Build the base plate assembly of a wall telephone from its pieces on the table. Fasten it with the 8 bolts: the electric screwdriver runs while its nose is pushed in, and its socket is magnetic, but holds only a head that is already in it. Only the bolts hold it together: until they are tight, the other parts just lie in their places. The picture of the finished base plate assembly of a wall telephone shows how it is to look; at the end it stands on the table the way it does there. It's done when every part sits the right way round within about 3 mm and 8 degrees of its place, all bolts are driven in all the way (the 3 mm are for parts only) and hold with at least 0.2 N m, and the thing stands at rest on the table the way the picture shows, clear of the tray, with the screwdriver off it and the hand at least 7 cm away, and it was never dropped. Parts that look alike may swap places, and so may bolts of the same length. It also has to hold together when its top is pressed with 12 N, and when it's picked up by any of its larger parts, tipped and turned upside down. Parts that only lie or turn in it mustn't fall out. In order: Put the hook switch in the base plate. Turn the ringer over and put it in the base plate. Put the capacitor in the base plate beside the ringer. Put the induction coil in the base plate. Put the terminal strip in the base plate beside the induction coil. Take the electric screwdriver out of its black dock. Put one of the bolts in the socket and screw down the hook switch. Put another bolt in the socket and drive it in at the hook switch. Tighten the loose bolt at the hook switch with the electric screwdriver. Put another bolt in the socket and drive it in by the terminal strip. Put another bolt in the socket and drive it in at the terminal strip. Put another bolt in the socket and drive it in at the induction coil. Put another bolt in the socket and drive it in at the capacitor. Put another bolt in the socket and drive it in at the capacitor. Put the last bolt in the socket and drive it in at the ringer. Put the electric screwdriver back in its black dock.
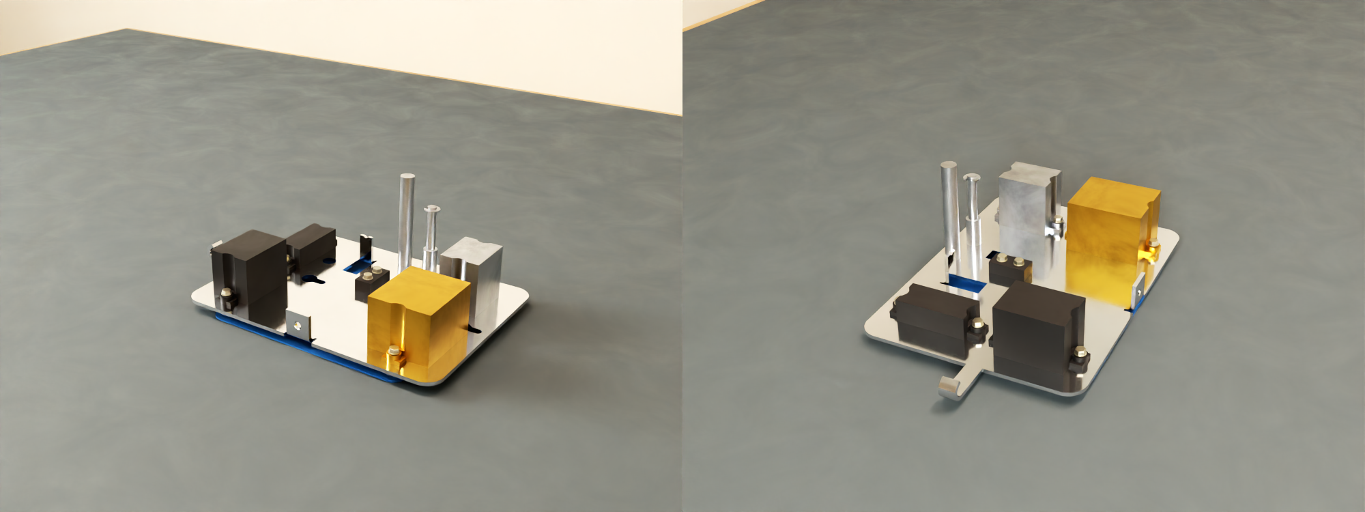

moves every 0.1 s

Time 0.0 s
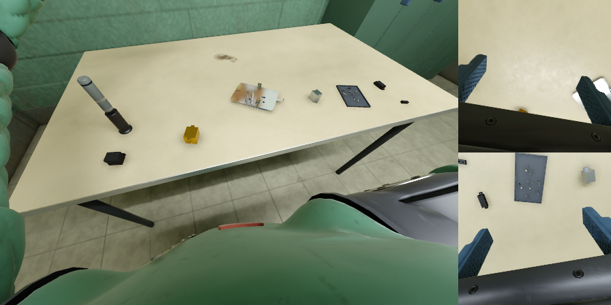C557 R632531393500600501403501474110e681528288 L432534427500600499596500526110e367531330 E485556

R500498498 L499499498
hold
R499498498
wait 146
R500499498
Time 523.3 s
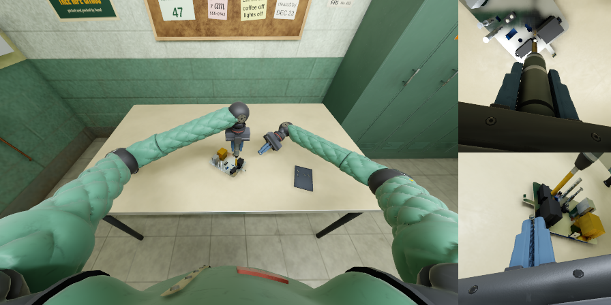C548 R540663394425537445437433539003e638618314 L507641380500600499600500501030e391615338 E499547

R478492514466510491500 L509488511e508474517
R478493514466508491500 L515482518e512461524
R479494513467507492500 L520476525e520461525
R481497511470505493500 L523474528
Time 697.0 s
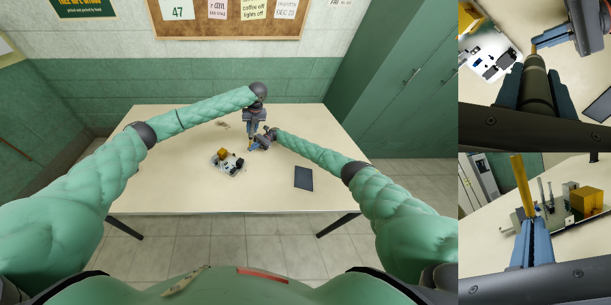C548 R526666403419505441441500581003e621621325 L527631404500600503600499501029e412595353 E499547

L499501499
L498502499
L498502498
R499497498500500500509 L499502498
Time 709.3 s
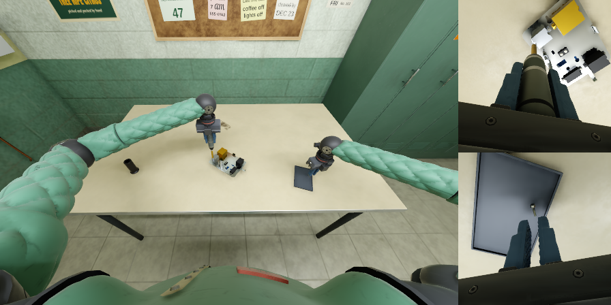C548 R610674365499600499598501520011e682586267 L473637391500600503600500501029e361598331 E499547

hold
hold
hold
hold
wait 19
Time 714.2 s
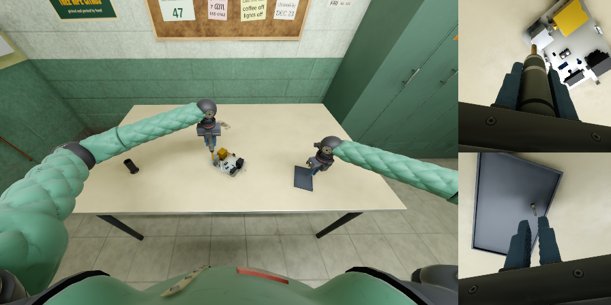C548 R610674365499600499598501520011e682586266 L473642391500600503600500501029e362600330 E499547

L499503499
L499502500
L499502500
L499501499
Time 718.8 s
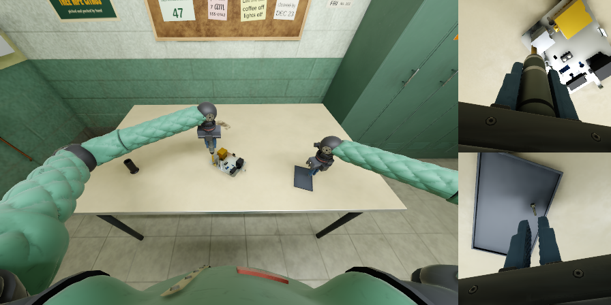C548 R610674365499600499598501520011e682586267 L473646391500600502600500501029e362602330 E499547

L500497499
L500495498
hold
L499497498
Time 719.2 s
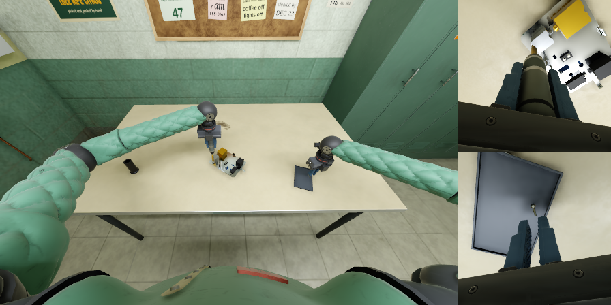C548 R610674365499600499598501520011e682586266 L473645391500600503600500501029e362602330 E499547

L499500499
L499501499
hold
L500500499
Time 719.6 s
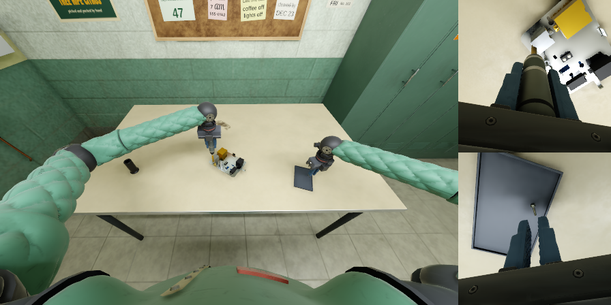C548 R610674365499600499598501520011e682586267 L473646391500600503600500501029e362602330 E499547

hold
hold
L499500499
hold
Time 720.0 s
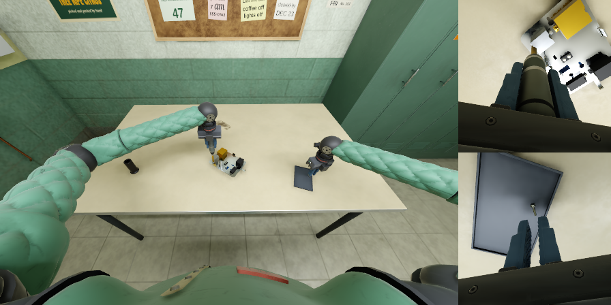C548 R610674365499600499598501520011e682586267 L473646391500600503600500501029e362602330 E499547

hold
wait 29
L499501499
L499502499
L499503499
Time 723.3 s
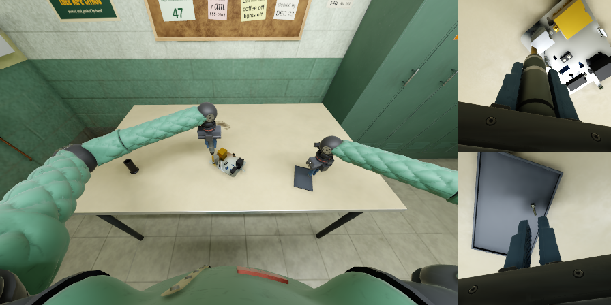C548 R610674365499600499598501520011e682586267 L473647391500600503600500501029e362602330 E499547

hold
hold
L499503499
hold
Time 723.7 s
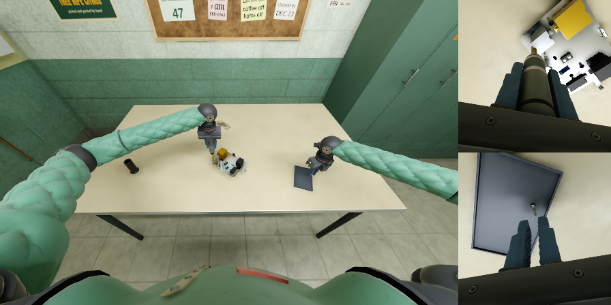C548 R610674365499600499598501520011e682586267 L473647391500600503600500501029e362603330 E499547

hold
L500502498
L500503499
L499503499
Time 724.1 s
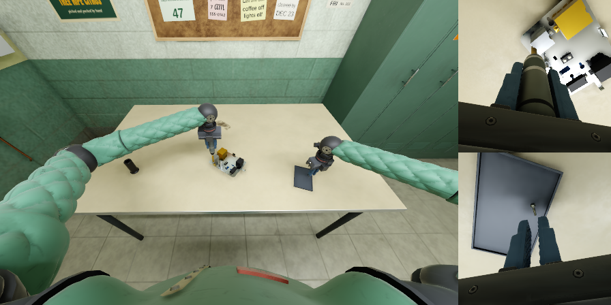C548 R610674365499600499598501520011e682586267 L473647391500600503600500501029e362603330 E499547

L499503499
hold
hold
L499503499
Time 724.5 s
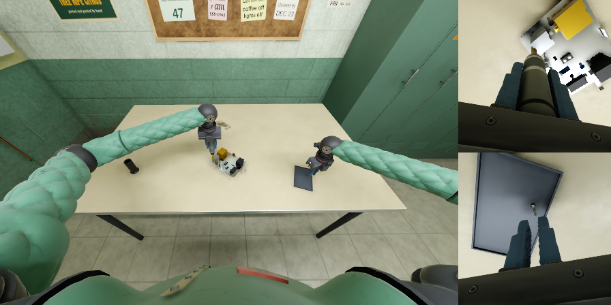C547 R610674365499600499598501520011e682586267 L473648392500600503600500501029e362603330 E499547

hold
hold
L499503499
hold
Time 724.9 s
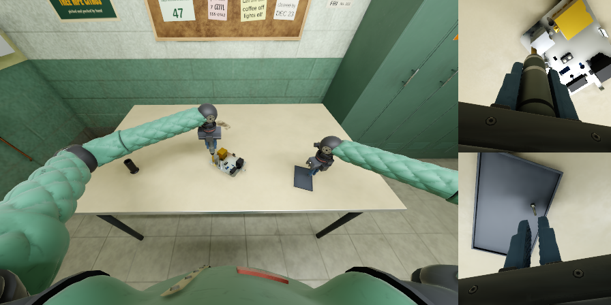C547 R610674365499600499598501520011e682586267 L473648392500600503600500501029e362603330 E499547

hold
L499503498
hold
L499504499
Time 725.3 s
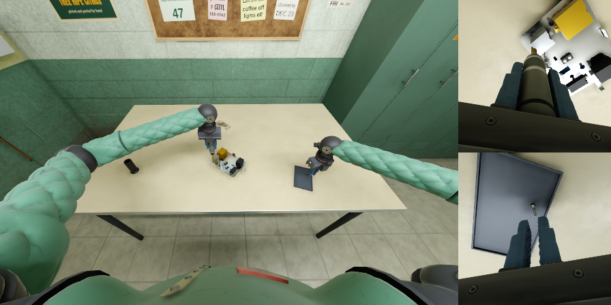C547 R610674365499600499598501520011e682586267 L473648391500600503600500501029e362603330 E499547

L499503499
hold
L499503499
L499504499
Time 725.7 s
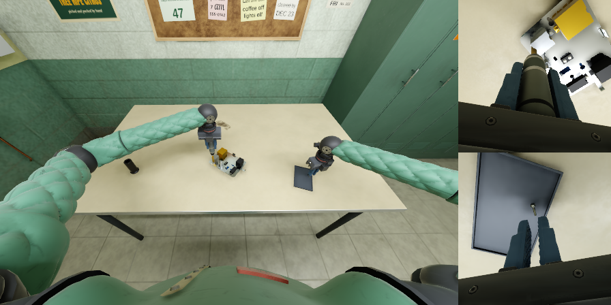C547 R610674365499600499598501520011e682586267 L473648392500600503600500501029e362603330 E499547

hold
hold
L499503499
hold
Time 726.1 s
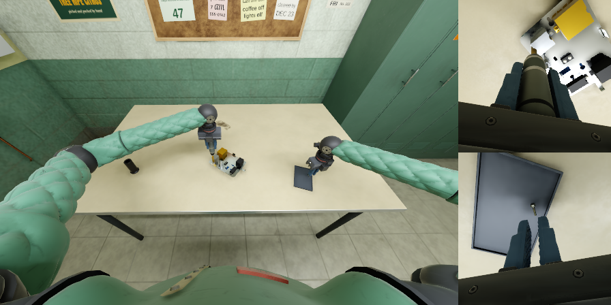C547 R610674365499600499598501520011e682586267 L473648392500600503600500501029e362603330 E499547

hold
L499503499
hold
L499503499
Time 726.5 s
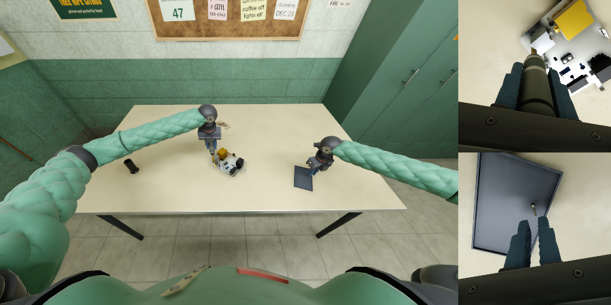C547 R610674365499600499598501520011e682586267 L473649392500600503600500501029e362603330 E499547

hold
L499504499
hold
hold
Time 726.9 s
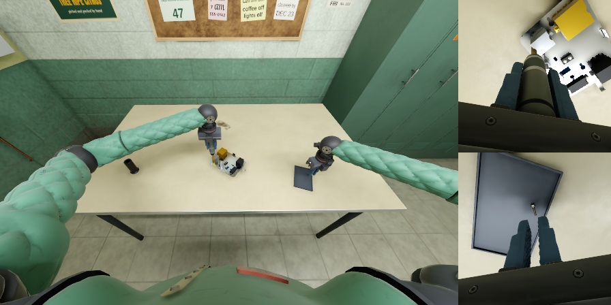C547 R610674365499600499598501520011e682586267 L473649392500600503600500501029e362603330 E499547

L499503499
hold
hold
L499503499
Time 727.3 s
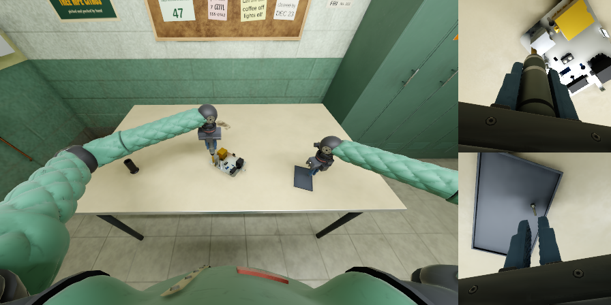C547 R610674365499600499598501520011e682586267 L473649391500600503600500502029e362603330 E499547

hold
L499504499
hold
L499503499
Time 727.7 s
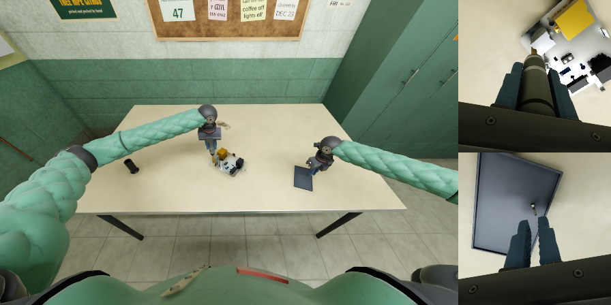C547 R610674365499600499598501520011e682586267 L473649392500600503600500501029e362604330 E499547

hold
hold
L499504499
hold
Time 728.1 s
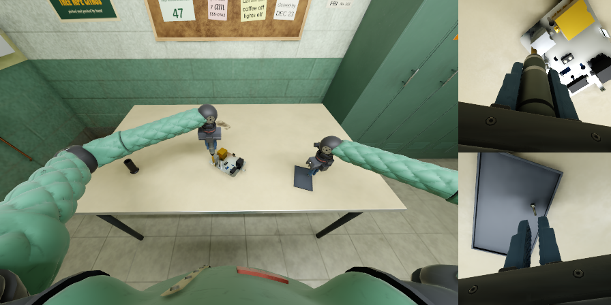C547 R610674365499600499598501520011e682586267 L473649392500600503600500501029e362604330 E499547

L499503499
hold
hold
hold
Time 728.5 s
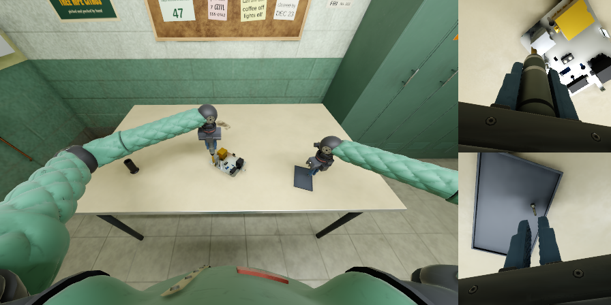C547 R610674365499600499598501520011e682586267 L473649391500600503600500501029e362604330 E499547

hold
Le547602465
hold
hold
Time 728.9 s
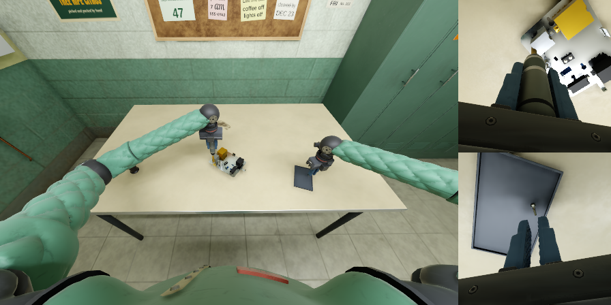C547 R610673365499600499598501520011e682586267 L474648392497600503600503500029e369618326 E499547

hold
hold
hold
hold
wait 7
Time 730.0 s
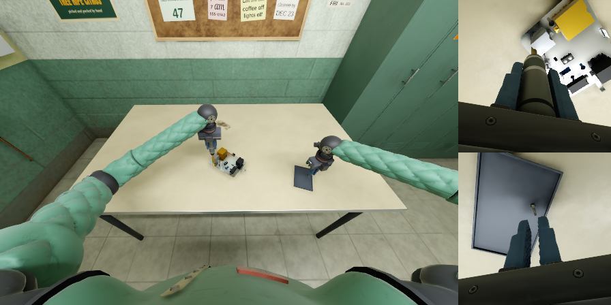C547 R610674365499600499598501520011e682586267 L473648392500600503600500501029e373628321 E499547

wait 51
R499499500
R499501501 L500501499e501496503
R499504503 L500499499e498490506
R499506505 L500496500e497488508
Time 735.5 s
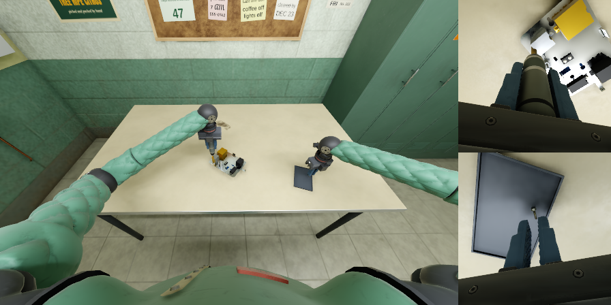C547 R609675366499600499598501520011e682587268 L473648392500600503600500501029e372626322 E499547

R498509507 L499494499e496487508
R498509507 L499489499e494481510
R498509506 L499482499e492473513
R499506502 L500474498e493469516
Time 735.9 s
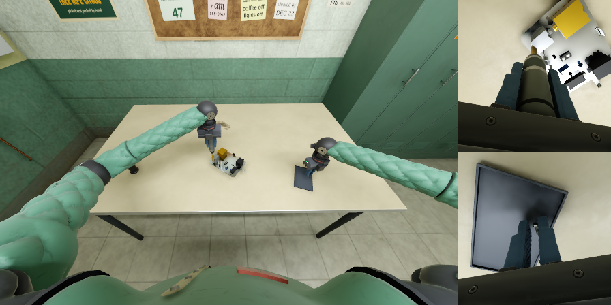C548 R609680369499600498598501520011e680590270 L473644391500600502600500501029e368618325 E499547

R500504499 L500472498e494469516
R499502499 L499476499e496474513
R499501500 L498483499e497482509
Re497502507 L498491499
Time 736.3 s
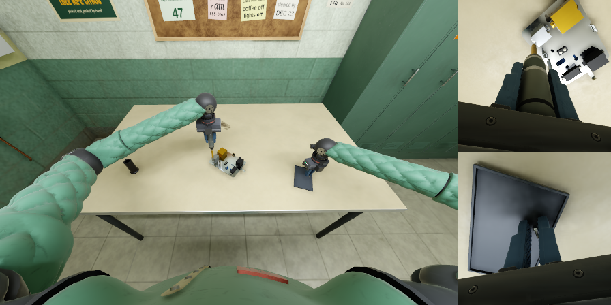C548 R609681369499600499598501520011e680591270 L473635391500600503600500501029e365607329 E499547

hold
hold
R499499499500500500497
hold
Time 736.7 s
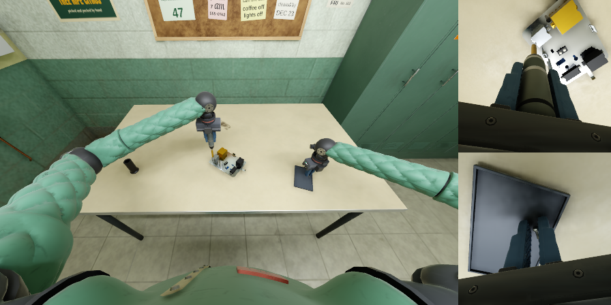C548 R609681369499600499598501520011e680590271 L473635391500600503600500501029e365606329 E499547

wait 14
R500498499
R499497500
R497497502
R495497504
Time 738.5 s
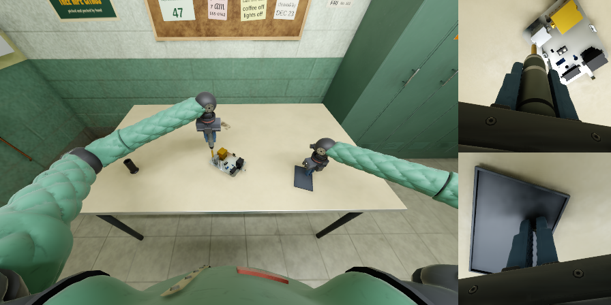C548 R609681369499600499598501520007e680590271 L473635391500600503600500501029e365606330 E499547

R495497504
R496498504
R497499502
R498499500500500500504
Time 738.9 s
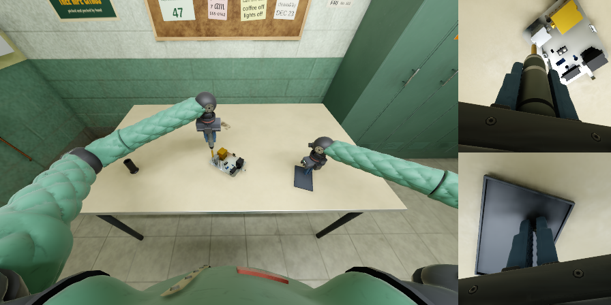C548 R607681371499600499598501520007e679591273 L473635391500600503600500501029e365606329 E499547

hold
hold
hold
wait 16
R499497499
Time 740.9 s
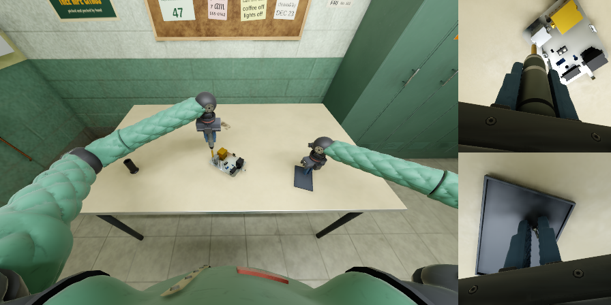C548 R607681371499600498598501520011e679592273 L473635391500600503600500501029e365606329 E499547

R499493499
R499489498
R500487495
R500487491
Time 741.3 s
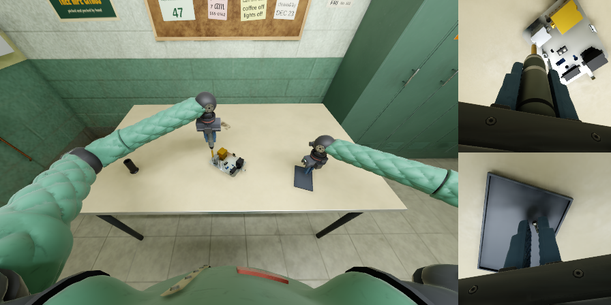C548 R607678370499600499598501520011e679590272 L473635391500600503600500501029e365606329 E499547

R500488490500500500503
R501491492
R501494495500500500497
R500497497
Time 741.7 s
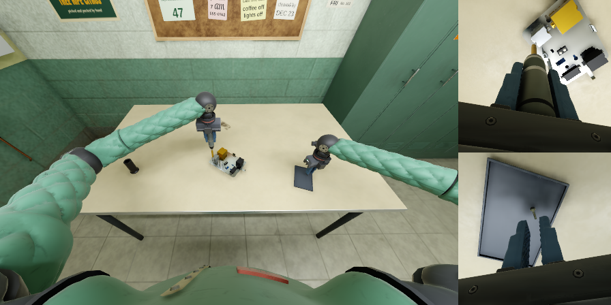C548 R608674368499600499598501520014e681587270 L473635391500600503600500501029e365606330 E499547

R499498498500500500497
hold
R499498499500500500504
hold
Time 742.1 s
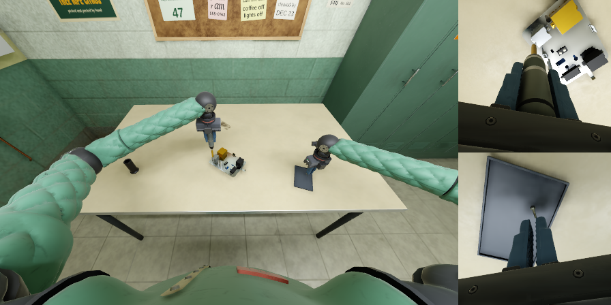C548 R608674367499600498598501520006e681587269 L473635391500600503600500501029e365606329 E499547

hold
hold
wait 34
R500500499
R500503499
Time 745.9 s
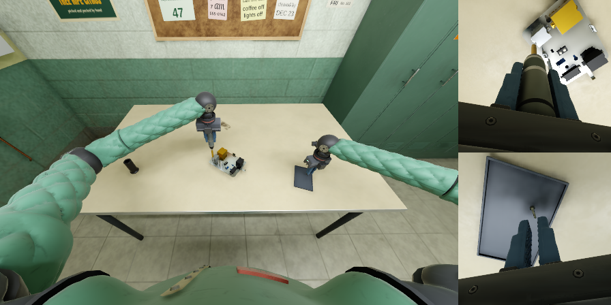C548 R608675367499600498598501520010e681587269 L473635391500600503600500501029e365606329 E499547

R500506499500499500500
R499508499500498500500
R499508498
R500507498
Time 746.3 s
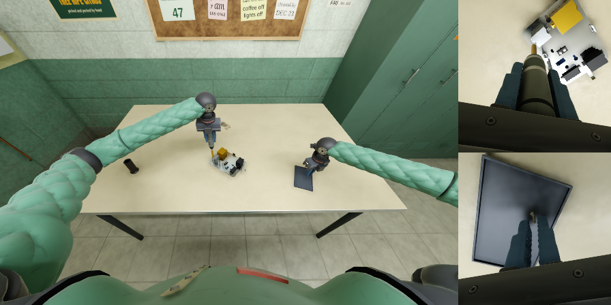C548 R608679367499600498598502522010e680589270 L473635391500600503600500501029e365606329 E499547

R500505498
R500504499501499500500
R500503499
R500502499
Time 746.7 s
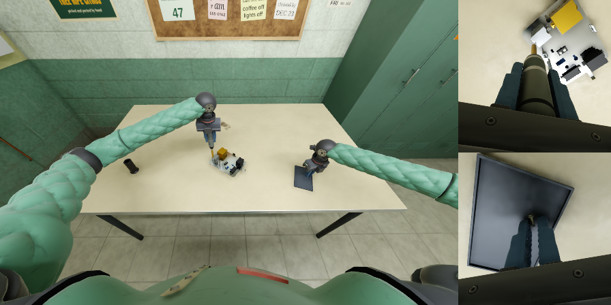C548 R608681367499600499597502523010e680589269 L473635391500600503600500501029e365606329 E499547

hold
hold
R499499500500500500497
hold
hold
